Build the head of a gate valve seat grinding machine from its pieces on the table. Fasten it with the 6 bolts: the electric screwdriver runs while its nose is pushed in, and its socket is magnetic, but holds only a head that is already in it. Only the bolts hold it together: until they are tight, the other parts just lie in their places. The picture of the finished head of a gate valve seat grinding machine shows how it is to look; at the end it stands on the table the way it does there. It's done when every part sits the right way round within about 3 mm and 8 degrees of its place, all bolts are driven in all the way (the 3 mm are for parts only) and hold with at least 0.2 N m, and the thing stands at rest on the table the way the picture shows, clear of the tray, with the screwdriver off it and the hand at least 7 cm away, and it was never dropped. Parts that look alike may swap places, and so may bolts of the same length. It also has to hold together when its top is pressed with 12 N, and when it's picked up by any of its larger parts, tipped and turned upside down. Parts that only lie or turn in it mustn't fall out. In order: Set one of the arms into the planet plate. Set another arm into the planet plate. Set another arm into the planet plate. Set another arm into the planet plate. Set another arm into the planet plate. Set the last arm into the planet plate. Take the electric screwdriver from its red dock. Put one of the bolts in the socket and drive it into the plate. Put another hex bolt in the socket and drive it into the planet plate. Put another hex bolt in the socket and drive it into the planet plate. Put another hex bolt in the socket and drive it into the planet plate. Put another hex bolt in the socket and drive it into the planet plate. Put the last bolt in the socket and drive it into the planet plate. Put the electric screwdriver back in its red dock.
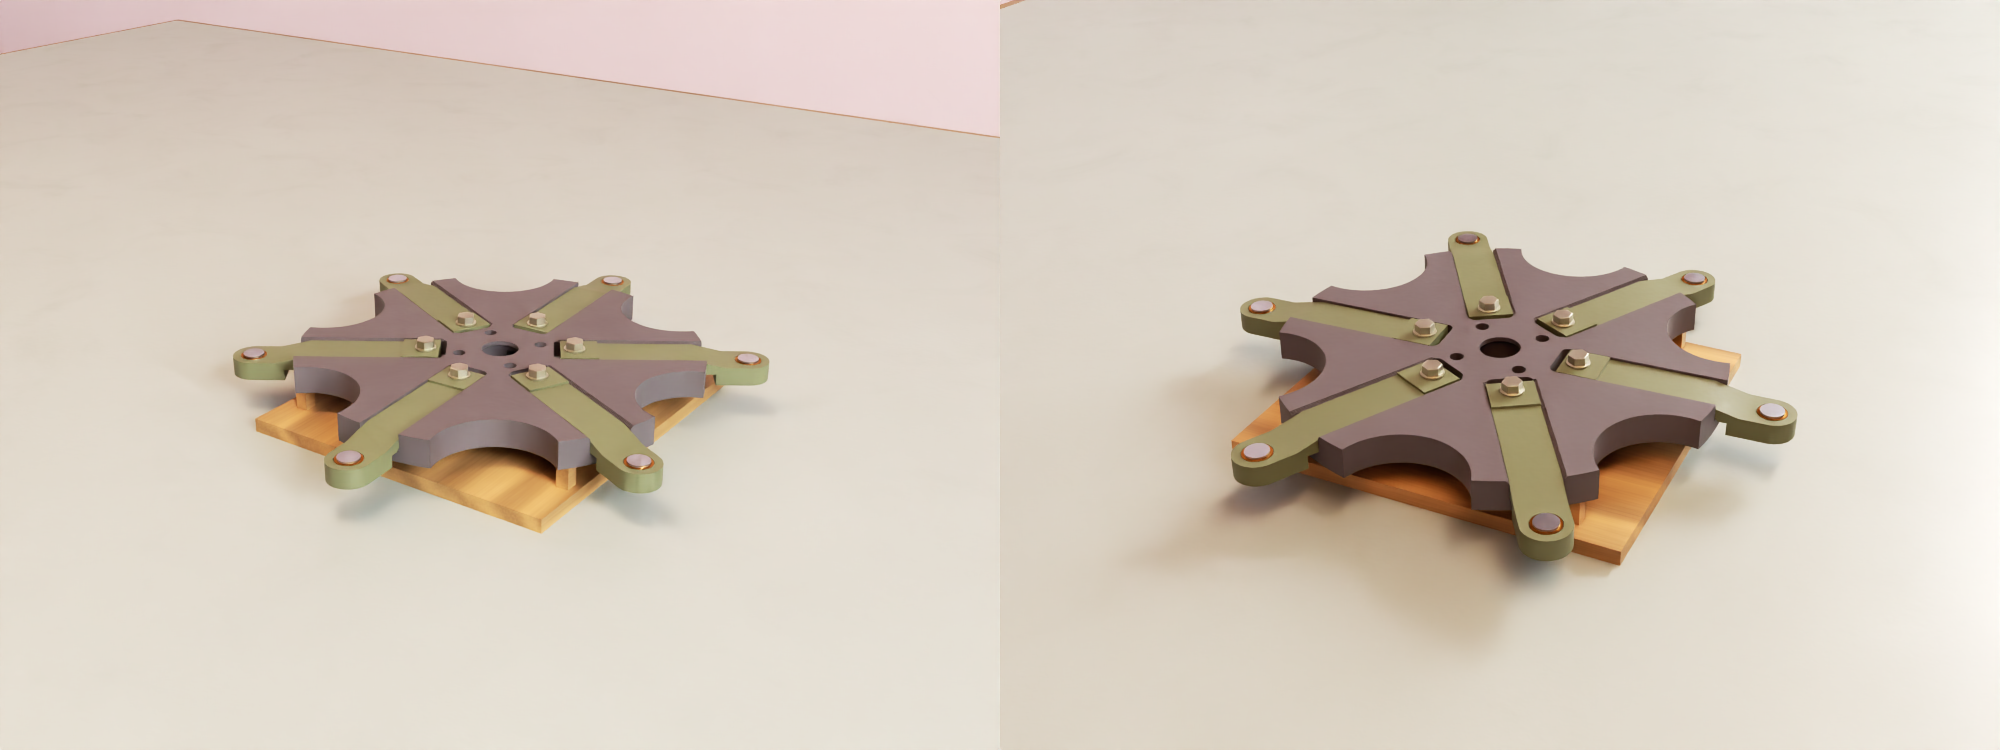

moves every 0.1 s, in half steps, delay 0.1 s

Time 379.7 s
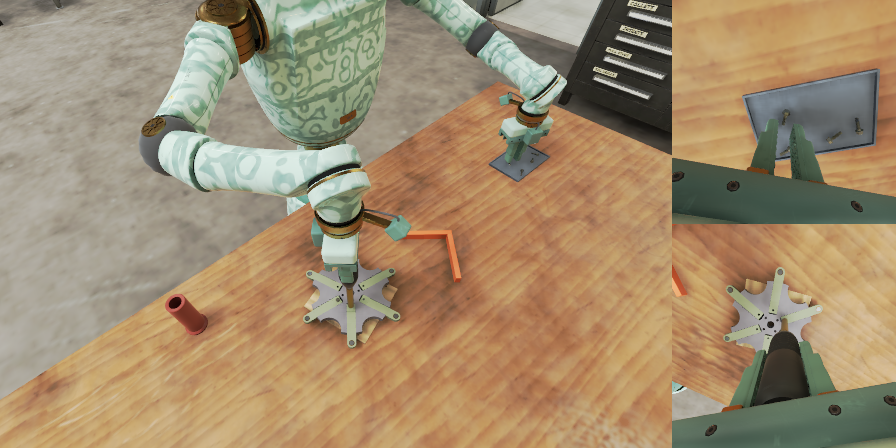C552 R495632326504600500490501400035e428585357 L610673433500600500597500523015e595622503

R498510501 L500508500500498500500
R498512501 L499510498499496498500
L500510497
R500508500 L502510499
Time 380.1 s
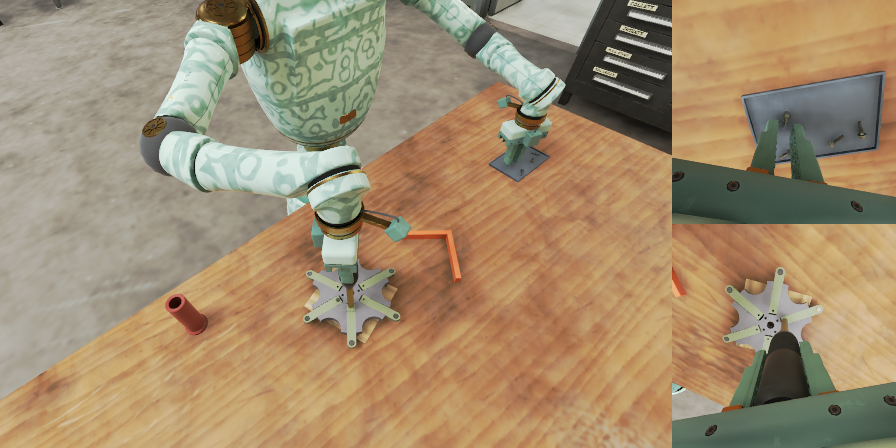C552 R495633326504600500490500400035e428586357 L610675432501600500597499525015e595623503

L500508500
R498508501 L499508498
L499508498
L500506500
